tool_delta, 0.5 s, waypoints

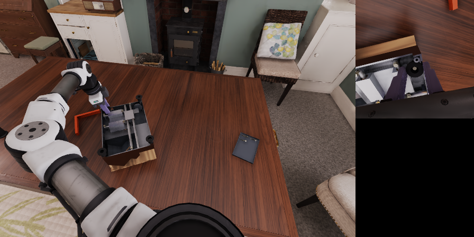R -341 556 567, 10 99 11, -32 -7 95, 31. Base. Head 11 48. Camera 686, 0 74 67, 100 0 0

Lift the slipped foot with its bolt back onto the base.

R498500489500500500491 B500500500
